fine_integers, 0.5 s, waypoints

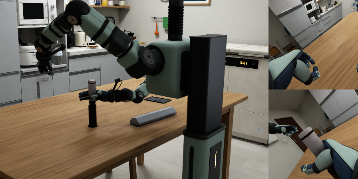R 449 150 922, 2 100 1, 100 -2 -1, 60, tips 13 4 104, 18 77 105, 3 77 105, -11 75 102. L 561 266 1023, -7 -37 -93, -98 19 0, 2, tips 14 -29 90, 15 -50 91, 6 -37 62, -9 -34 55. Base. Camera -733 1245 1326, 61 -76 -23, -78 -63 1
44934,14994,92249,-12282,-11838,-12173,5983,1286,449,10433,1758,7669,10524,324,7714,10516,-1050,7500,10191,56055,26599,102298,18008,-21768,3448,216,1442,-2868,9009,1536,-5017,9138,561,-3670,6177,-854,-3378,5536,0,0,0

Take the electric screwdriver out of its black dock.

44959,15017,92244,-12282,-11838,-12177,4247,1285,1387,10435,1754,6745,10531,328,6764,10517,-1047,6557,10191,56058,26607,102299,18006,-21765,3452,202,1449,-2856,9006,1500,-4953,9130,558,-3670,6187,-854,-3365,5487,-16,-21,-1
